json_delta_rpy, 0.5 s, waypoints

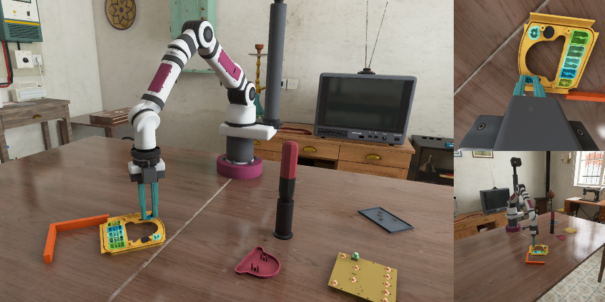R 442 -88 27, 0 -1 -100, 71 -71 0, 16. Camera 1018 343 416, -89 -34 -30, -37 93 2

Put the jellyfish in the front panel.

{"arm": {"position": {"x": 0.7, "y": 0.8, "z": -1.9}, "grip": 0.39}}
